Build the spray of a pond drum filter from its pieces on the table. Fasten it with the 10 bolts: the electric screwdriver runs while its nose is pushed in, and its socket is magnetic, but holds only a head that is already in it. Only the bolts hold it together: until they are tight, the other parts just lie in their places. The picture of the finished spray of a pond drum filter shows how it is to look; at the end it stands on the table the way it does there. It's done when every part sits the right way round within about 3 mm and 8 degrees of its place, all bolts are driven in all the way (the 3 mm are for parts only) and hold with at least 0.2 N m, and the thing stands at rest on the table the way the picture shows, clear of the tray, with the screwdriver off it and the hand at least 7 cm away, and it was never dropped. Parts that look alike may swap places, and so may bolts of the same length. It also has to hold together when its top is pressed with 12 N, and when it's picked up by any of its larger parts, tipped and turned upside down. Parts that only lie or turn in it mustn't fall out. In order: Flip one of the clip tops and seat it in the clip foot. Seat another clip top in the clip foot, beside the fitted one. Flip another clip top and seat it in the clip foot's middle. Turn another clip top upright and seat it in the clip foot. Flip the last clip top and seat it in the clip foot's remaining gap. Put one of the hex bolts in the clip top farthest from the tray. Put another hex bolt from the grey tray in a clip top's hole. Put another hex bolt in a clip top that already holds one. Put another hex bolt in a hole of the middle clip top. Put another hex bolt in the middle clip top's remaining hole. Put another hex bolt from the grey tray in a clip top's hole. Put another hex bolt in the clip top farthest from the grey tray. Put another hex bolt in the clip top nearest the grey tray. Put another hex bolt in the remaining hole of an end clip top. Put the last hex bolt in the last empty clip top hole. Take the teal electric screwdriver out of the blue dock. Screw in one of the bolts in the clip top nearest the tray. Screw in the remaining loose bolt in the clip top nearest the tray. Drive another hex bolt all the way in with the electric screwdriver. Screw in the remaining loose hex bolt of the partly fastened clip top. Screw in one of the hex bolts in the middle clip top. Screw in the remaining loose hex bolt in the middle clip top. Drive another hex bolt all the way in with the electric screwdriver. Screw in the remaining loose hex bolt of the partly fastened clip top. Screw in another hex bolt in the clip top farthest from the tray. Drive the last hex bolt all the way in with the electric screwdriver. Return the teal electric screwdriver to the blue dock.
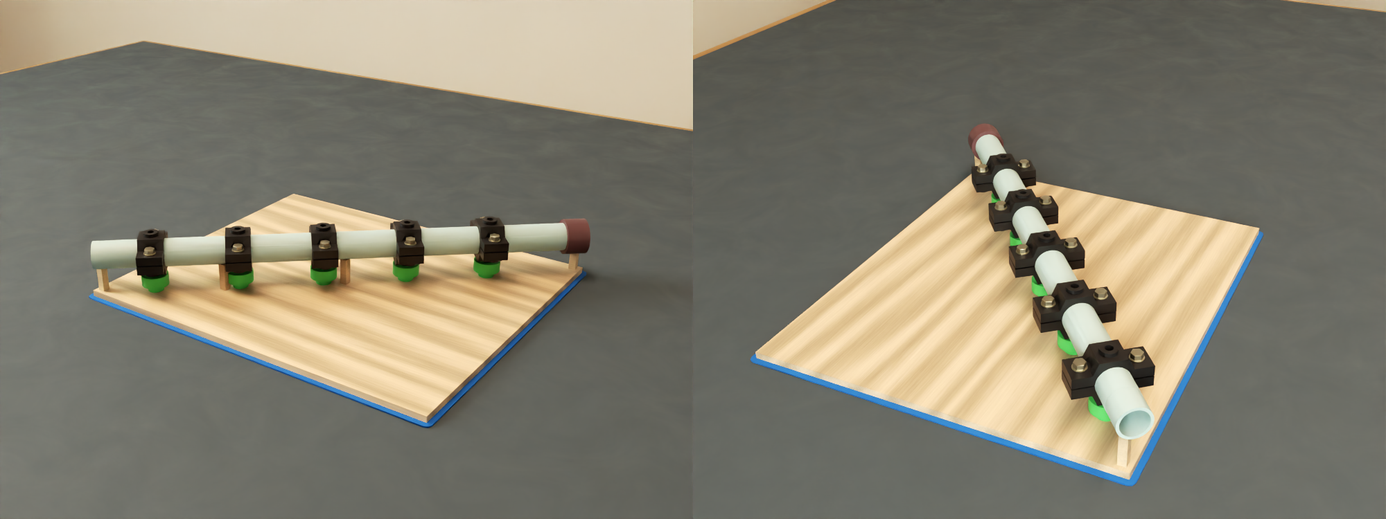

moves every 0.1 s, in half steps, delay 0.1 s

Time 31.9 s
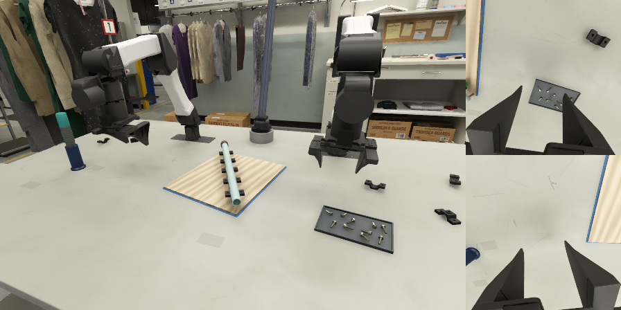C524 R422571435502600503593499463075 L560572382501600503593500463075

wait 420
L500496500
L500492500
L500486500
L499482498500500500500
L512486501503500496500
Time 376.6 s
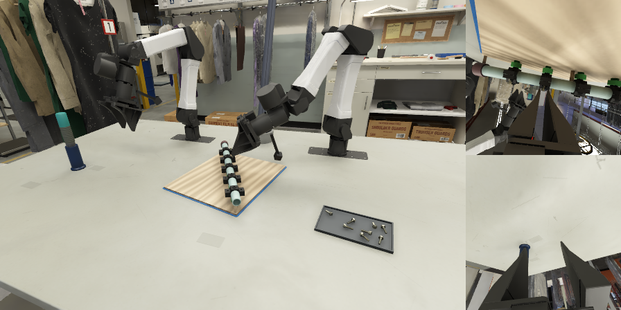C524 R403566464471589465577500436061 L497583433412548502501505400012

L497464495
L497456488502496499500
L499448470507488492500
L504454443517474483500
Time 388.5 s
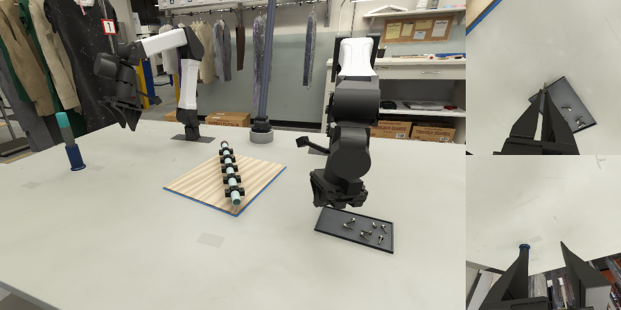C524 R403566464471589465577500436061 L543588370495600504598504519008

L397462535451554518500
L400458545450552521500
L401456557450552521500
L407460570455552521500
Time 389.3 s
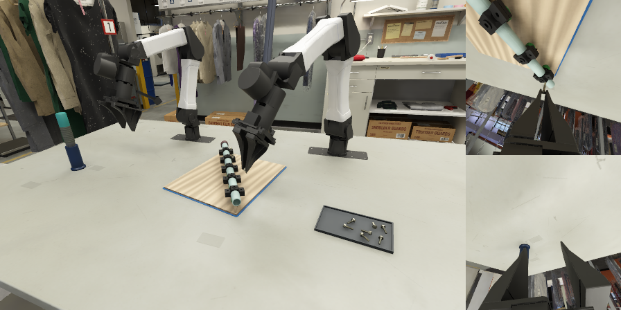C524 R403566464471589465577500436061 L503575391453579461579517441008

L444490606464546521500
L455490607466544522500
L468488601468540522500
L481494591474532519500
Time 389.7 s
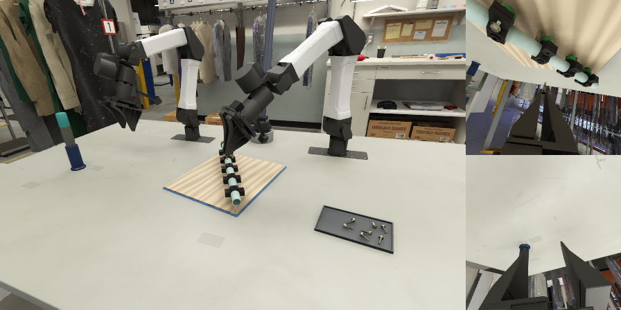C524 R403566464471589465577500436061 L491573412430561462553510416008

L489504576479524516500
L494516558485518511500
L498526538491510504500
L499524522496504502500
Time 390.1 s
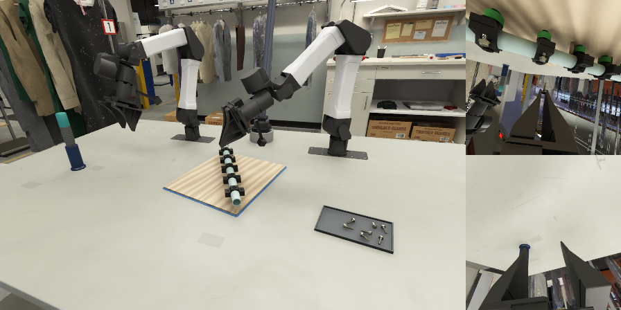C524 R403566464471589465577500436061 L488574427417547469536502407008

L499522512
L501518506500500500500
L501516506
hold
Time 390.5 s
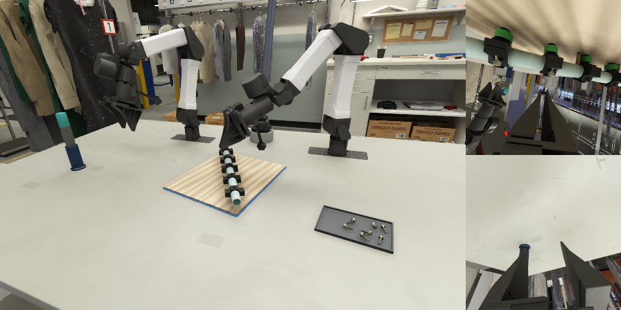C524 R403566464471589465577500436061 L488578430416545470534501406008

hold
hold
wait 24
L501508502
L501510502
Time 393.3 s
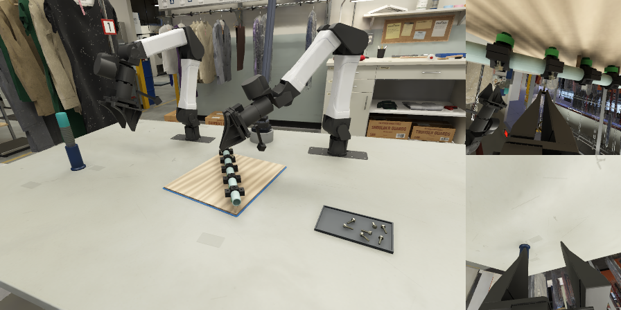C524 R403566464471589465577500436061 L488579431416546470534501406008

L501514502
L502514504
L502514504
L502512504
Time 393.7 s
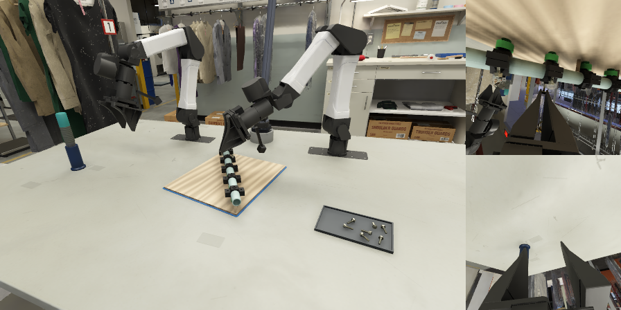C524 R403566464471589465577500436061 L488581431416546470534501406008

L501512502
L501510502
L501510502
L500510500
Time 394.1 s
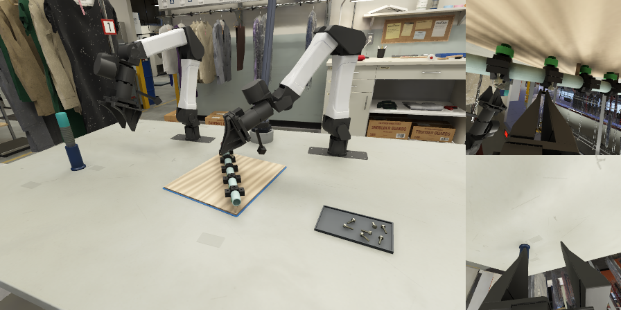C524 R403566464471589465577500436061 L488582431416546470534501406008

L500510500
hold
L502510504
L504512503
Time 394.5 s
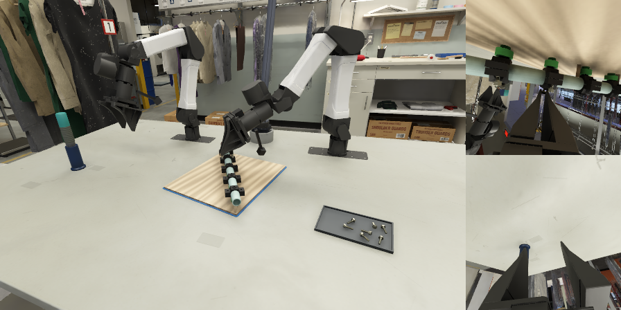C524 R403566464471589465577500436061 L488583431416545470534501406008

hold
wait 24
L504510503
L501500502500500500500
L499488498
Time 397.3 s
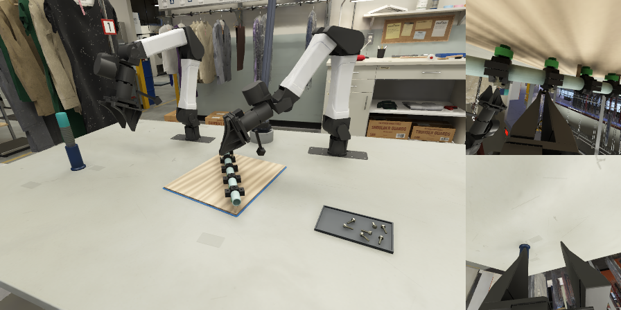C524 R403566464471589465577500436061 L487582431416544470534501406008

L500482491503500501500
L502480490503500501500
L502488495503498501500
L497498504
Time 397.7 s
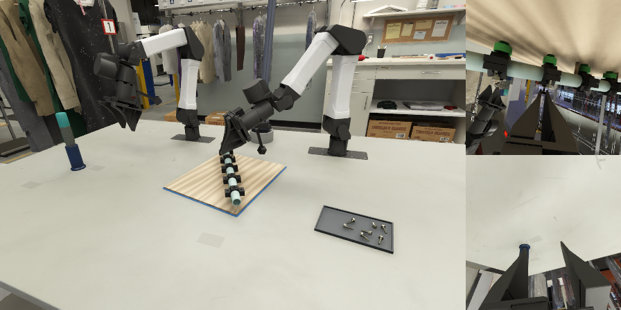C524 R403566464471589465577500436061 L488581430416546470534502406008

L497500504
hold
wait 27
L499504503
L500506504
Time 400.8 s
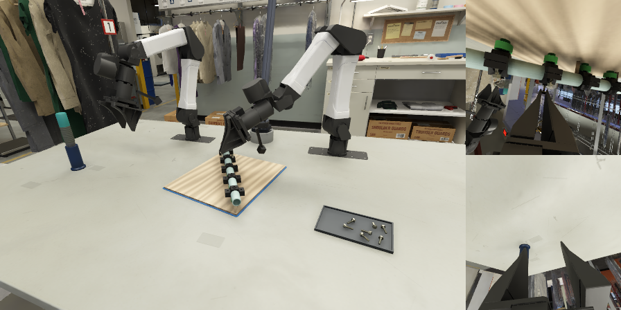C524 R403566464471589465577500436061 L488581431416545470535502406008

L502508504
L502508504
L500510504
L500512504
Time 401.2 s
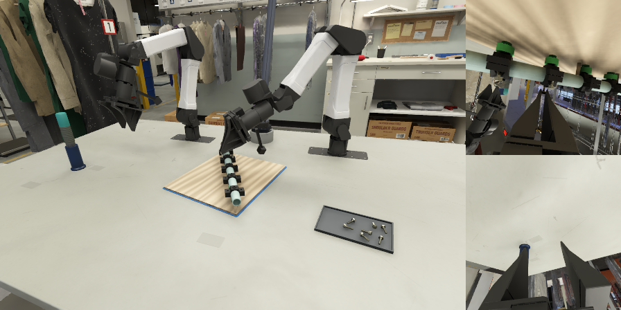C524 R403566464471589465577500436061 L488582431416545470535502406008

L501512502
L502510499
L501508502
L502508504
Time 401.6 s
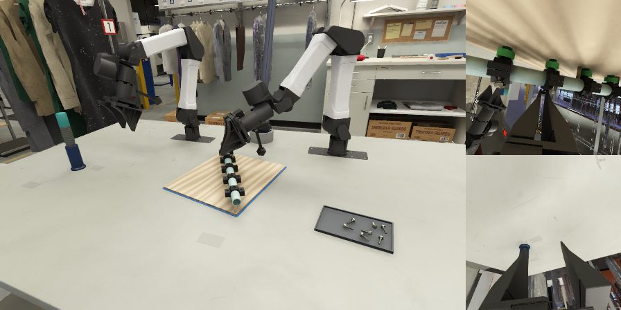C524 R403566464471589465577500436061 L488583431416545470535502406008

L502508499
hold
hold
hold
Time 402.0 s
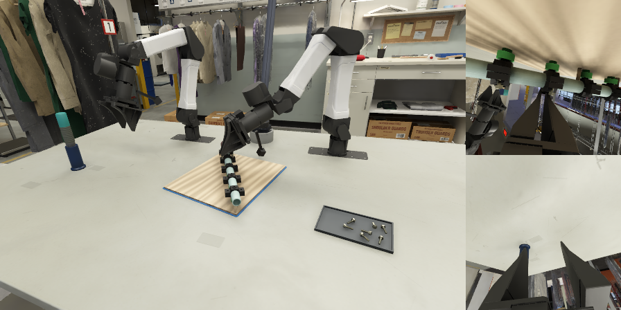C524 R403566464471589465577500436061 L488584431416545470535502406008

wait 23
L503506496
L502506495
L501508497
L501506497499500498514
L501504497500500500504
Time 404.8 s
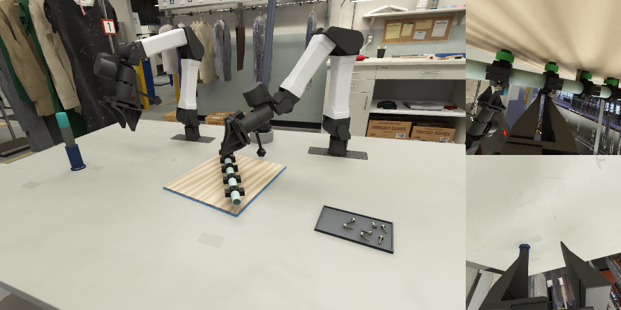C524 R403566464471589465577500436061 L488584431416545470535503406009

hold
hold
hold
hold
hold
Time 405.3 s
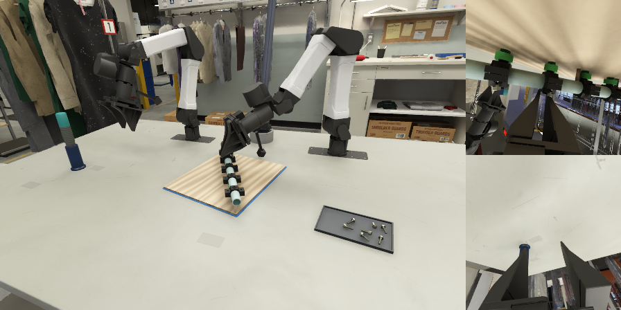C524 R403566464471589465577500436061 L488584431416545470535503406012

hold
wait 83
L500498500
L498488501500500500500
L498480496
